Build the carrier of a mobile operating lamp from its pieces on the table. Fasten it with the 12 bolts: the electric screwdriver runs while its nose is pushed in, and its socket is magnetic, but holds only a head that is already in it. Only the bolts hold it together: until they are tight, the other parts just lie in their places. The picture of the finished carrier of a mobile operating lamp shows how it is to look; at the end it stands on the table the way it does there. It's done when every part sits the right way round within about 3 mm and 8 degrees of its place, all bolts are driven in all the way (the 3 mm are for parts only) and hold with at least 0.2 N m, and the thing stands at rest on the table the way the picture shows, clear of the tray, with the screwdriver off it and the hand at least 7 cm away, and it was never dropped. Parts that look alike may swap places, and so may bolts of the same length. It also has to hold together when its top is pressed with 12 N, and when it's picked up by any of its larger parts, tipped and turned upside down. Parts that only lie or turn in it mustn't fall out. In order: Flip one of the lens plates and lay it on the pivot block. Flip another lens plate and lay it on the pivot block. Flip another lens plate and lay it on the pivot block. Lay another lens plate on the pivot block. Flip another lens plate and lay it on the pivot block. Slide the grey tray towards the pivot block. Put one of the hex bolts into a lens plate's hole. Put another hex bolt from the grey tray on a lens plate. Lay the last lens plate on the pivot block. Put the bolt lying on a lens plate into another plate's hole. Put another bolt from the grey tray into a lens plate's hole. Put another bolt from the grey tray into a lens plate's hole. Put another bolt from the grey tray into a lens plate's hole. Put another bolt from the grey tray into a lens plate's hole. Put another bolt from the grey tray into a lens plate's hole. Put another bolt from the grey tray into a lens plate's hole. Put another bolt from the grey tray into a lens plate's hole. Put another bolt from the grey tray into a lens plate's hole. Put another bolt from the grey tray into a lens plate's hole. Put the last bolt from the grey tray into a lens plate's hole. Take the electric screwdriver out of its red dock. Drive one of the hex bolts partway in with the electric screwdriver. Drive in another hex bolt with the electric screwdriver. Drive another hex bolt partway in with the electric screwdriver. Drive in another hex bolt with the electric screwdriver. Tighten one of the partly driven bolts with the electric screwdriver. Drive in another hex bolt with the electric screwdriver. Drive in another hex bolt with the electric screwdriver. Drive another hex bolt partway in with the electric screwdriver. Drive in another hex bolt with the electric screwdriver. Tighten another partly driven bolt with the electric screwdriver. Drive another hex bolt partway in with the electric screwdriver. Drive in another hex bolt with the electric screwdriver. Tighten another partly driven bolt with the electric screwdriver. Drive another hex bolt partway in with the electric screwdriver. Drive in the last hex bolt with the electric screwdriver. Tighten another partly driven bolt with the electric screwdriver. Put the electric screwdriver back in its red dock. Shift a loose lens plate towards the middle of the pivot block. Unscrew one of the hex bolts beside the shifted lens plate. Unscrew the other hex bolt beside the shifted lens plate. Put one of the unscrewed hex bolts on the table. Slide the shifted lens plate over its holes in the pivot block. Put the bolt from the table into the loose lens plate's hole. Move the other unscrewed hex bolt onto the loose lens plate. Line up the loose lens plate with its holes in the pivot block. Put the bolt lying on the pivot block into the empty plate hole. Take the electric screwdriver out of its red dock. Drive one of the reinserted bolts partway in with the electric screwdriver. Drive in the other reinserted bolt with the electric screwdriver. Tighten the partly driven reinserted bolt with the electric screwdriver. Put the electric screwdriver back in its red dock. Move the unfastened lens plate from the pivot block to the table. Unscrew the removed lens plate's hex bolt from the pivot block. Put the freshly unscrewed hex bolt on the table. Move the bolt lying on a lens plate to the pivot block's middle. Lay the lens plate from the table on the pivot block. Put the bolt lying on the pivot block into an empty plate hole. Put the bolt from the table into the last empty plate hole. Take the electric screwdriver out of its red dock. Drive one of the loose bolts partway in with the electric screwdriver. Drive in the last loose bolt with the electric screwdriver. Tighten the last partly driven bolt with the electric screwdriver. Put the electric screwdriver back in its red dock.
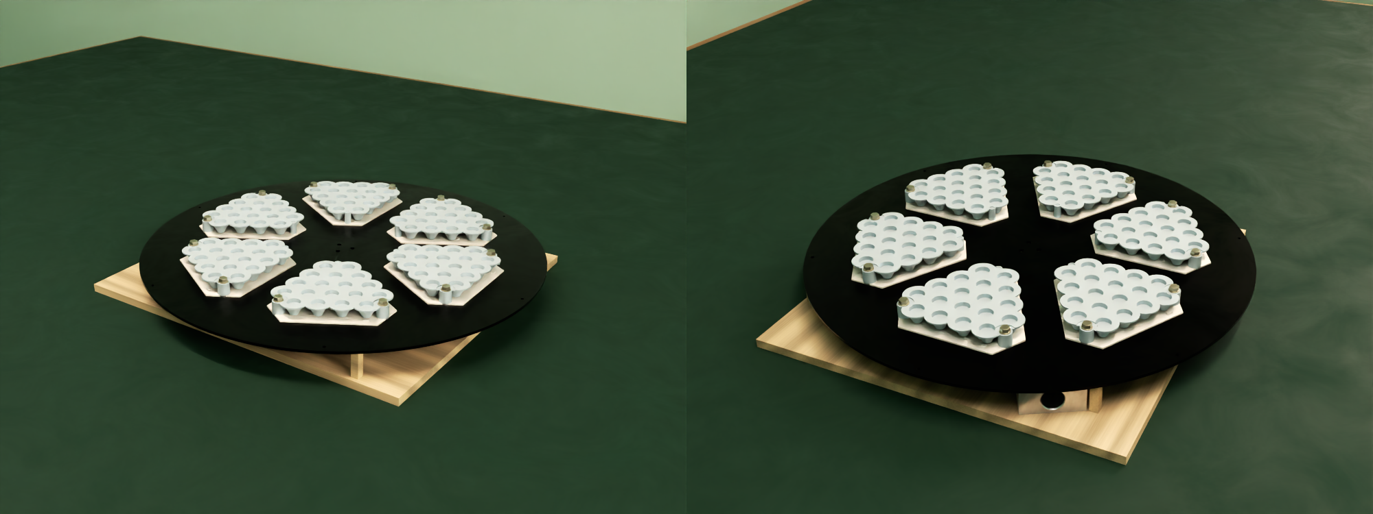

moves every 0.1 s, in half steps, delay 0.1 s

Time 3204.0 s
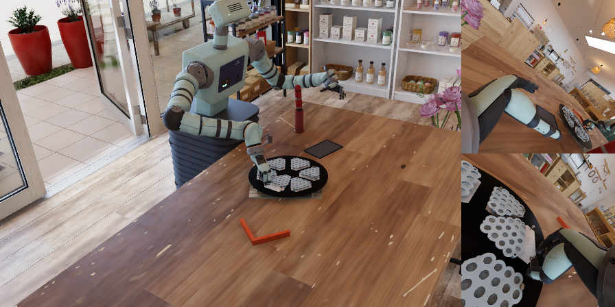C529 R517744629501600503520502402006t515526591i515552592m505537562e438681647 L608717768439503421421490561081t513510603i518412605m504410606e551728853

R497498500499528501500
hold
hold
hold
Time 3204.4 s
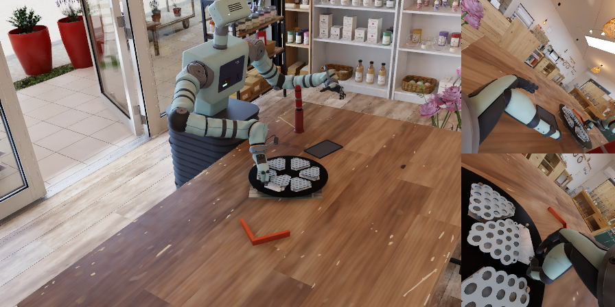C529 R517744628501600502508502400006t515526591i515552592m505537562e441682647 L608717768439503421421490561081t513510603i518412605m504410606e551728853

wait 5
Rt500503500i500496500
Rt500504500i500495500
R500498503t500504500i501495500
Rt500503500i501495500
Rt500503500i501495500
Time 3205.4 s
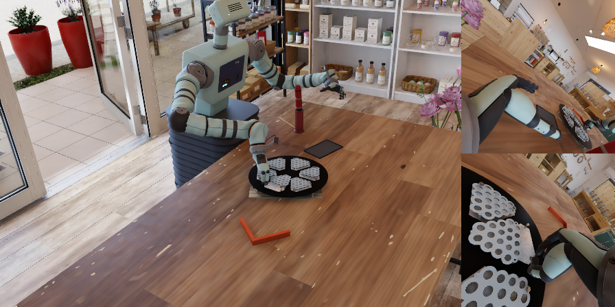C529 R517744629501600502508502400000t515530591i516547592m505537562e441682647 L608717768439503421421490561081t513510603i518412605m504410606e551728853

Rt500503500i499500500
Rt500504500i500501500
Rt500501500
Rt500501498i501496498
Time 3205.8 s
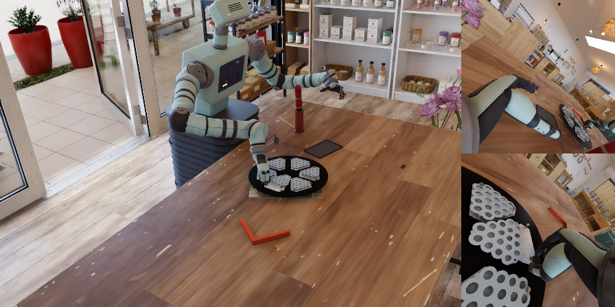C529 R517744629501600502508502400000t515533591i516547592m505537562e441682647 L608717768439503421421490561081t513510603i518412605m504410606e551728853

Rt500502498i501494497m500500497
hold
Rt501504498i501494497
Rm500500497
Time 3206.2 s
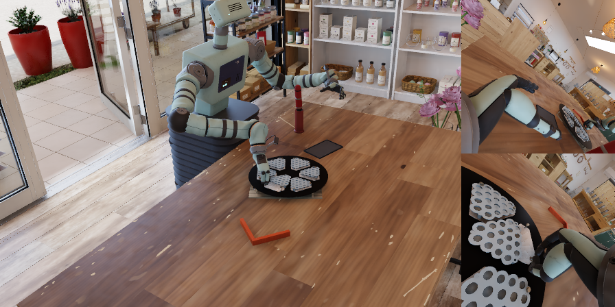C529 R517744628501600502508502400000t515532590i516546592m505537560e441682647 L608717768439503421421490561081t513510603i518412605m504410606e551728853

hold
R499496501500496500500m500500497
R499496501500486500500m500500497
R500496500500472500500
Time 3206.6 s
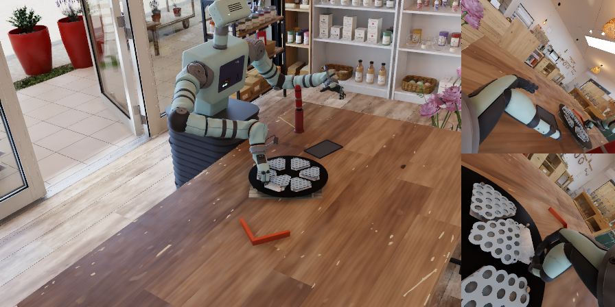C529 R517744628500600502513502401000t515532590i516546592m505537556e440682647 L608717768439503421421490561081t513510603i518412605m504410606e551728853

R500496500500456500500m500500498
R499496499500444500500m500500498
R500498500501440499500
R501498501501440499500m500501498
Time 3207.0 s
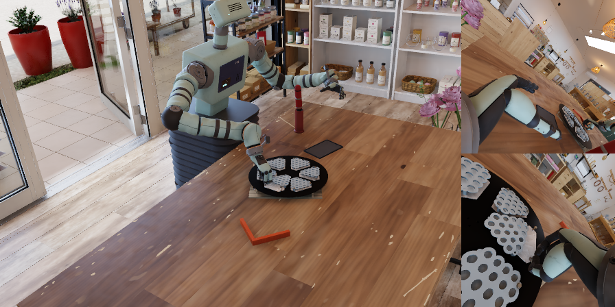C529 R517744629499600502550502414000t515532591i516545592m505537554e433679647 L607717768439503421421490561081t513510603i518412605m504410606e551728853

R499498501500440500500
R499496501500440500500
R499496501501442499500i500496498
R500498500501442499500
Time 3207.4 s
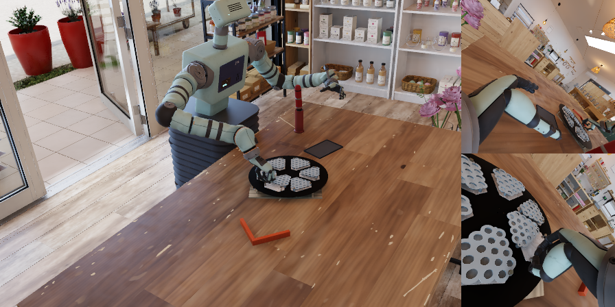C529 R517744629498600502583503445000t515531591i516545592m505538553e429675648 L608717768439503421421490561081t513510603i518412605m504410606e551728853

R500498500500440500500
R500496500499440499500
R501498501500440500500
R500498503500440500500
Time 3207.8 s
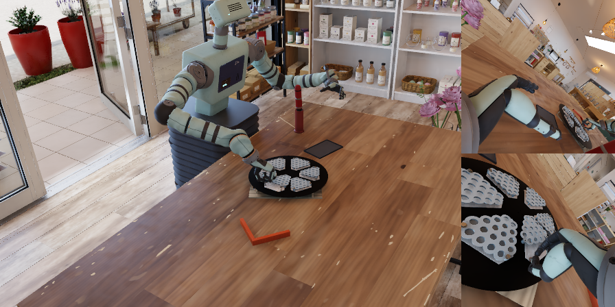C529 R516744628497600501599503487000t515531591i516545592m505538552e429675648 L607717768439503421421490561081t513510603i518412605m504410606e551728853

R500498503500440500500
R500498503500440500500
R500498503500440500500
R499498504500444500500
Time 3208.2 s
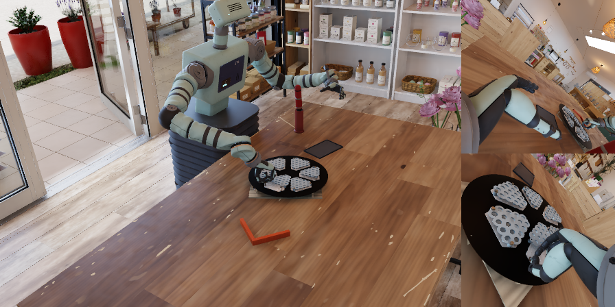C529 R516744628498600499595502532000t515531591i516545591m505538552e434681647 L607717768439503421421490561081t513510603i518412605m504410606e551728853

R499496504500454500500
R499496501500468500500t501505497
R499496501
R500496503500496500500i501496498
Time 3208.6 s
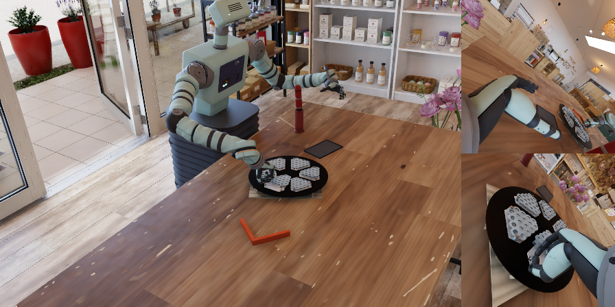C529 R516744628498600499584502555000t515531591i516545592m505538552e438684647 L608717768439503421421490561081t513510603i518412605m504410606e551728853

hold
hold
R497498503
Rt500504498i500497499
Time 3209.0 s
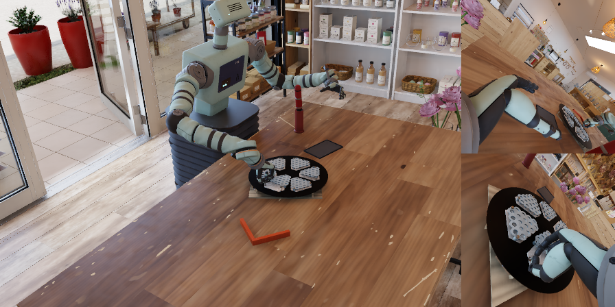C529 R516744628498600499583502555000t515531590i516545592m505538552e438684647 L607717768439503421421490561081t513510603i518412605m504410606e551728853

Rt500501500i500499500
Rt500499500i500501500
Rt500498500i500502500
Rt500497500i500503500
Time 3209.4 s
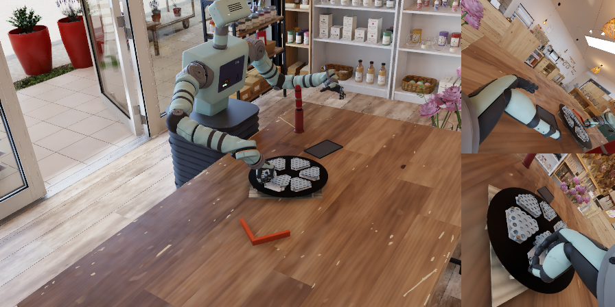C529 R516744628498600499584502555000t515531591i516546592m505538552e438684647 L607717768439503421421490561081t513510603i518412605m504410606e551728853

Rt500495500i499507500m500499503
Rt500497500m500500505
Rm500500505
Rm500500505
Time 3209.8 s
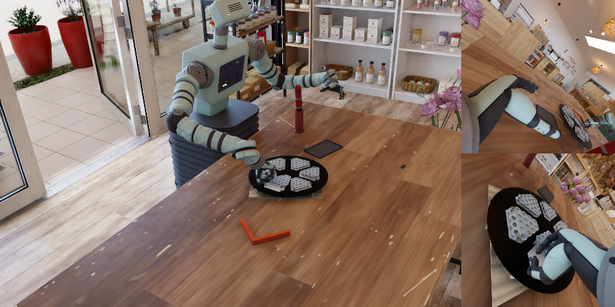C529 R516744628498600499584502555005t515527591i515552592m505537557e438684647 L607717768439503421421490561081t513510603i518412605m504410606e551728853

Rm500500505
Rm500499504
hold
hold
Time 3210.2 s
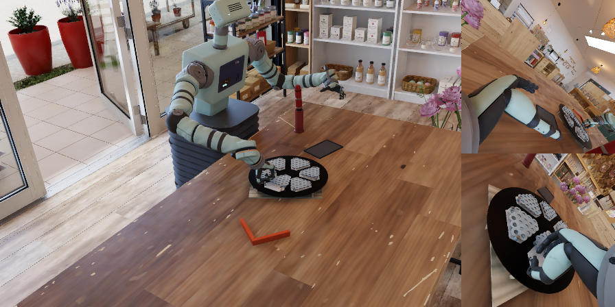C529 R516744628498600499584502555005t515527591i515553592m505536562e438684647 L607717768439503421421490561081t513510603i518412605m504410606e551728853

Rm500500501
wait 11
R499496501500504500500
R499496501500518500500
R499498501499536501500
R500498500500556500500
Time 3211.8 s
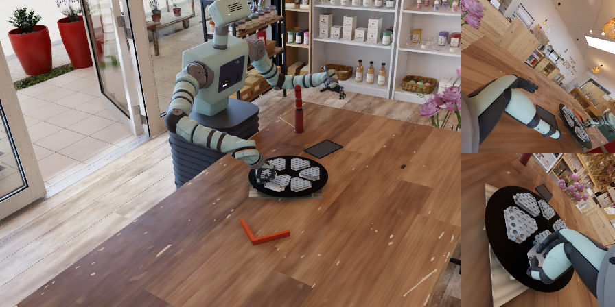C529 R516744628498600499589502546005t515527591i515553592m505536562e436682647 L608717768439503421421490561081t513510603i518412605m504410606e551728853

R499496499500570500500e469464500
R497496500500576500500
R499496501499576499500
R497496503499576499500
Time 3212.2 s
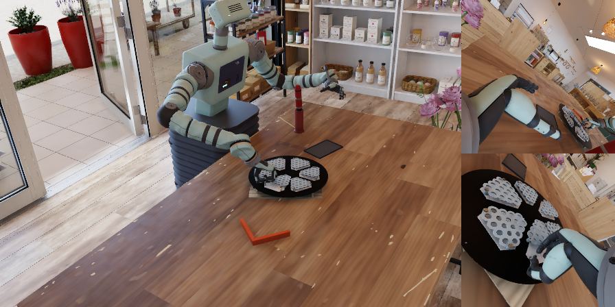C529 R516744628497600501600503494005t515527591i515553592m505536562e430674647 L607717768439503421421490561081t513510603i518412605m504410606e552729854

R496498504500576500500
R497496500500578500500
R497496497499578499500
R499496499499578499500
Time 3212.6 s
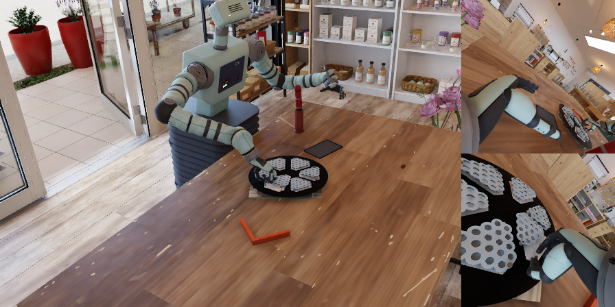C529 R516744629498600503580503440005t515527591i515553592m505536562e430674647 L607717768439503421421490561081t513510603i518412605m504410606e552729853

R497496500499578499500
R496496501499578501500
R499496501499574501500
R499498501499560501500
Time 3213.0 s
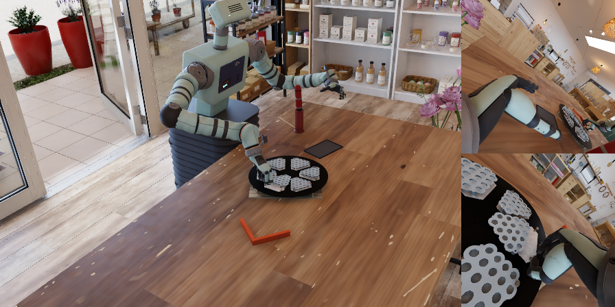C529 R517744629501600503533503406005t515527591i515553592m505536562e437679646 L607717768439503421421490561081t513510603i518412605m504410606e552729853

R499500501500542503500
R499498501500522503500
hold
R497498500
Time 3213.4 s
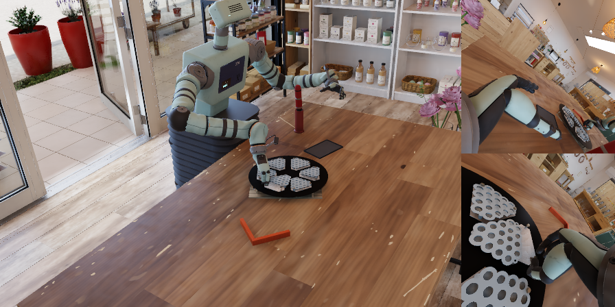C529 R518744628501600503507503400005t515527591i515553592m505536562e441681646 L608717768439503421421490561081t513510603i518412605m504410606e552729854

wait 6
R499496501
hold
hold
hold
hold
hold
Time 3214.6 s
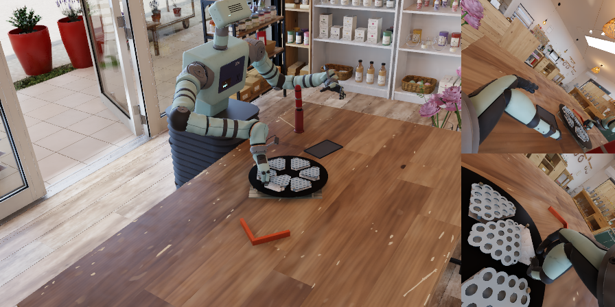C529 R517744628500600503508503400008t514525591i515554592m505536562e441681646 L608717768439503421421490561081t513510603i518412605m504410606e552729854

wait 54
Rt500498500i500501500
hold
hold
hold
hold
hold
hold
hold
hold
hold
hold
R500496503t500505500i500495500
R499498504
Ri500495500
Rt500503500i501494500
Ri501494500
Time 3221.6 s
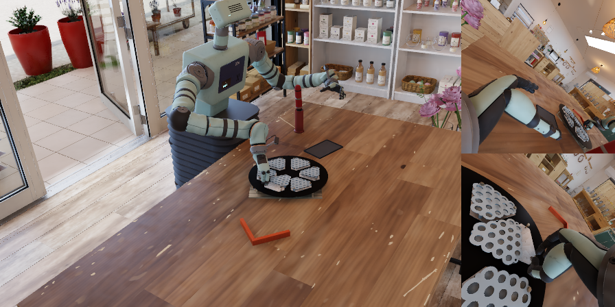C529 R517744629500600503508503400001t515529591i515549592m505536562e442681646 L608717768439503421421490561081t513510603i518412605m504410606e552729854

Rt500502500i501494499
Rt500503500i500500499
Rt500504500
Rt500500499i500498499
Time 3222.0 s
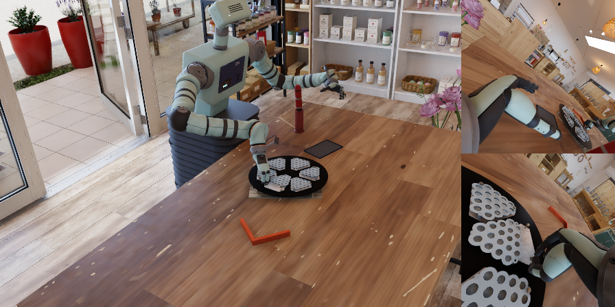C529 R517745628500600503508503400000t514532591i516546593m505536562e441681646 L608717768439503421421490561081t513510603i518412605m504410606e552729853

Rt501501498i501494497m500500499
Rt501503497i502492496m500500497
Ri501493496
R499496501500496500500i501494497m500500497
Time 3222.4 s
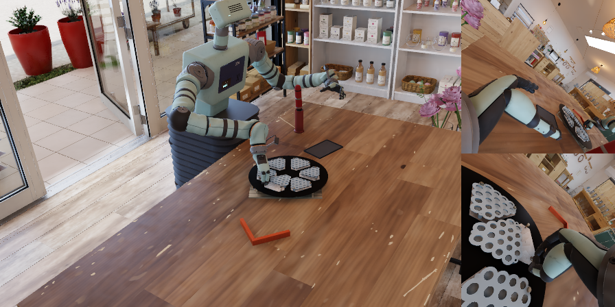C529 R517745628500600503508503400000t515532590i517545592m505536561e441681646 L608717768439503421421490561081t513510603i518412605m504410606e552729854

R499496501500484500500m500500497
R499496501499468499500
R499496501499454499500m500500497
R499496501500444500500
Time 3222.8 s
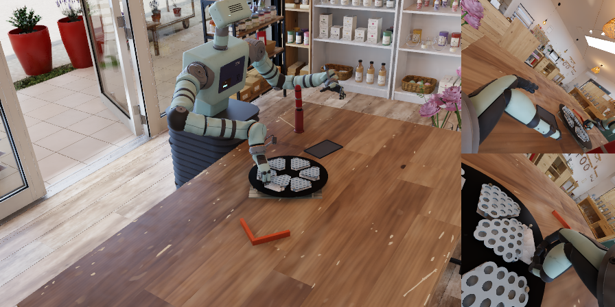C529 R518745629500600502525502403000t515532590i517544592m505536557e437680646 L608717768439503421421490561081t513510603i518412605m504410606e552729854

R497496500500440500500t500504499i500495497m500500497
R497496500500440500500
R497496500500440500500m500500498
R496494499501440499500m500501498e483476503
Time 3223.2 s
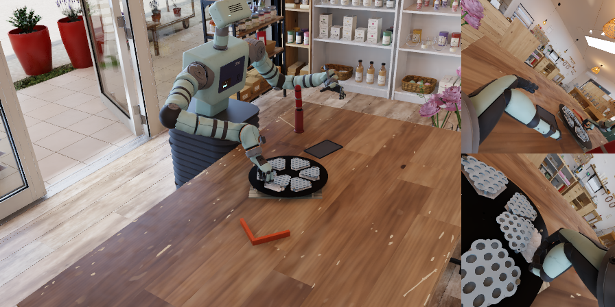C529 R517745629498600502565503424000t515533590i516543592m505537554e431676647 L608717768439503421421490561081t513510603i518412605m504410606e552729854

R496494499501440499500m500501499
R497494497500440497500m500501500
R497496497500440497500t500503499i501496498m500500501
R497496497500440500500
